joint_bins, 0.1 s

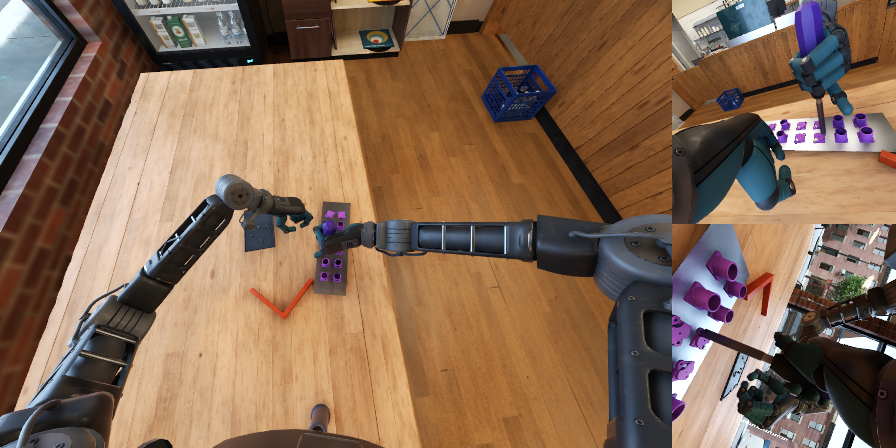R joints 91 28 -129 102 -127 -28 125, 463 92 136, 59 76 -28, -79 62 3, 0, tips 65 96 79, 21 30 73, 5 27 64, -11 31 66. L joints 23 39 -31 101 74 -73 -24, 479 154 60, -22 -14 -97, -53 85 0, 3, tips 18 -34 107, 18 -60 108, 6 -43 74, -10 -40 66. Torso joints 320. Base. Head 7 66. Camera 220 7 701, 41 5 -91, 12 -99 0

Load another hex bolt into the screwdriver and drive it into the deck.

128 128 128 128 128 128 128 0 128 128 128 128 128 128 128 128 128 128 128 128 128 128 128 128 128 128 128 7 128 128 128 128 128 128 128 128 128 128 128 128 128 128 128 128 128 128
